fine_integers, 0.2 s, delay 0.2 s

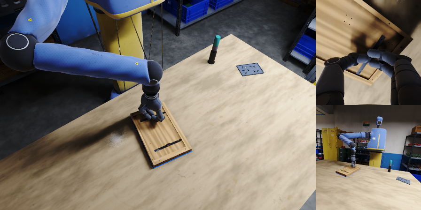R 621 -290 34, 0 0 -100, -97 -25 0, 0, tips 0 -11 159, 15 7 158, -15 12 161. Base. Camera 1113 -638 954, -47 37 -80, 61 79 1
62058,-28997,3419,-24801,19272,-25,0,0,-1099,15855,1517,700,15801,-1517,1206,16062,0,0,0

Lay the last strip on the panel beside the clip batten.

61881,-28855,3332,-24801,19270,-24,0,0,-703,15555,1517,776,15813,-1517,533,15722,1,-12,-1
